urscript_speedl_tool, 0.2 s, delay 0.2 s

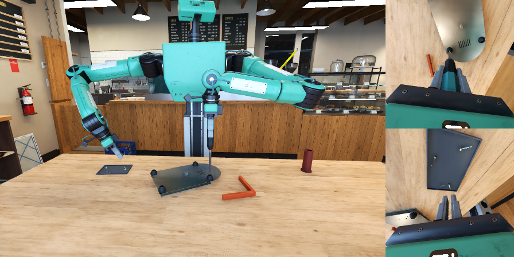R -367 357 870, 42 88 21, -42 -2 91, 7. L 70 200 721, 0 100 0, 8 0 100, 28. Base. Camera 431, 0 24 97, 100 1 0

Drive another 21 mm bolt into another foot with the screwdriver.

speedl(in_tool([0.000, 0.000, 0.000, 0.02, 0.00, -0.04]), a=5) # right
rq_move(235) # right
speedl(in_tool([0.000, 0.000, 0.000, 0.00, 0.00, 0.00]), a=5) # left
rq_move(255) # left
set_base([0.000, 0.000, 0.00])
